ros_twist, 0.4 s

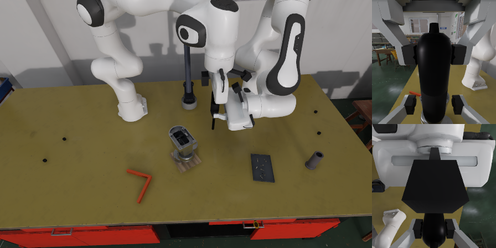R 423 92 434, 0 0 -100, 100 0 0, 33. L 424 96 361, 0 -100 0, -100 0 0, 54. Camera 969 -6 884, -67 -2 -74, 2 100 -4

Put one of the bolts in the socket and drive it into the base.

right_twist: {linear: {x: 0.000, y: 0.000, z: 0.000}, angular: {x: 0.00, y: 0.00, z: 0.00}}
right_gripper: {position: 0.023}
left_twist: {linear: {x: -0.002, y: 0.069, z: 0.002}, angular: {x: 0.00, y: 0.00, z: 0.00}}
left_gripper: {position: 0.054}
